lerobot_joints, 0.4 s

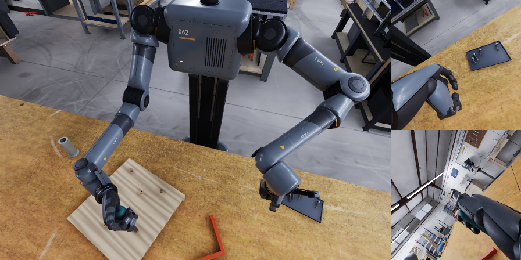R joints 29 7 6 66 106 -62 1, 657 -38 1008, -17 96 20, 98 16 8, 0, tips 69 94 79, 25 47 86, 6 42 81, -13 37 75. L joints 34 70 -55 109 75 -88 -131, 481 348 854, 40 13 -91, 91 4 41, 0, tips 18 -35 106, 25 -58 107, 6 -43 73, -13 -40 65. Torso joints 706. Base. Camera 780 136 1542, -63 -15 -76, -25 97 2
{"right_j1.pos": 28.7, "right_j2.pos": 6.7, "right_j3.pos": 6.4, "right_j4.pos": 65.6, "right_j5.pos": 106.4, "right_j6.pos": -62.3, "right_j7.pos": 1.3, "right_grip.pos": 0, "right_thumb_x.pos": 69.1, "right_thumb_y.pos": 93.8, "right_thumb_z.pos": 78.6, "right_index_x.pos": 24.5, "right_index_y.pos": 46.6, "right_index_z.pos": 86.0, "right_middle_x.pos": 5.6, "right_middle_y.pos": 42.2, "right_middle_z.pos": 81.5, "right_ring_x.pos": -12.6, "right_ring_y.pos": 36.9, "right_ring_z.pos": 75.4, "left_j1.pos": 34.3, "left_j2.pos": 70.3, "left_j3.pos": -54.6, "left_j4.pos": 108.7, "left_j5.pos": 75.3, "left_j6.pos": -88.2, "left_j7.pos": -130.9, "left_grip.pos": 0, "left_thumb_x.pos": 17.9, "left_thumb_y.pos": -35.3, "left_thumb_z.pos": 106.2, "left_index_x.pos": 25.0, "left_index_y.pos": -57.8, "left_index_z.pos": 107.5, "left_middle_x.pos": 5.6, "left_middle_y.pos": -43.4, "left_middle_z.pos": 72.6, "left_ring_x.pos": -13.1, "left_ring_y.pos": -39.9, "left_ring_z.pos": 64.7, "t1.pos": 705.6, "forward.pos": 0.0, "left.pos": 0.0, "turn_left.pos": 0.0}

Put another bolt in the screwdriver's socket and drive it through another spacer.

{"right_j1.pos": 29.2, "right_j2.pos": 6.6, "right_j3.pos": 6.9, "right_j4.pos": 63.8, "right_j5.pos": 106.7, "right_j6.pos": -62.9, "right_j7.pos": 0.3, "right_grip.pos": 0, "right_thumb_x.pos": 66.3, "right_thumb_y.pos": 95.4, "right_thumb_z.pos": 79.4, "right_index_x.pos": 24.6, "right_index_y.pos": 45.7, "right_index_z.pos": 81.1, "right_middle_x.pos": 5.6, "right_middle_y.pos": 42.7, "right_middle_z.pos": 76.0, "right_ring_x.pos": -12.7, "right_ring_y.pos": 37.5, "right_ring_z.pos": 70.0, "left_j1.pos": 31.8, "left_j2.pos": 71.8, "left_j3.pos": -51.3, "left_j4.pos": 99.1, "left_j5.pos": 86.1, "left_j6.pos": -89.0, "left_j7.pos": -130.2, "left_grip.pos": 2, "left_thumb_x.pos": 17.1, "left_thumb_y.pos": -32.8, "left_thumb_z.pos": 107.3, "left_index_x.pos": 24.8, "left_index_y.pos": -60.2, "left_index_z.pos": 108.4, "left_middle_x.pos": 5.6, "left_middle_y.pos": -43.6, "left_middle_z.pos": 74.7, "left_ring_x.pos": -13.2, "left_ring_y.pos": -40.1, "left_ring_z.pos": 66.8, "t1.pos": 705.4, "forward.pos": 0.0, "left.pos": 0.0, "turn_left.pos": 0.0}
